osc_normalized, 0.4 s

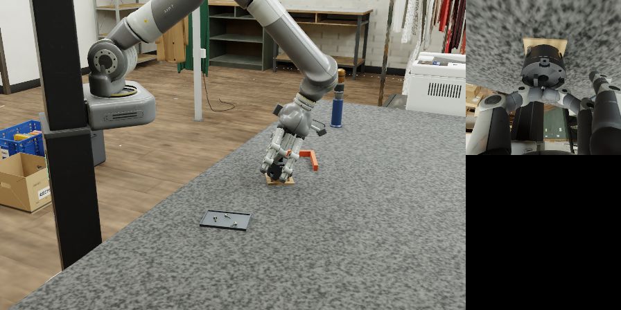R 429 -310 828, -44 17 -88, -37 -93 0, 0, tips 0 -13 158, 30 95 177, 0 10 160, -30 95 176. Base. Camera -204 -1452 1339, 38 85 -36, 91 -41 0

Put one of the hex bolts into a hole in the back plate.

[0.000, 0.000, 0.000, 0.000, 0.000, 0.000, 0.89, 0.000, -0.032, 0.007, 0.000, 0.069, -0.038, 0.000, 0.047, 0.006, 0.000, 0.068, -0.037, 0.000, 0.000, 0.000]
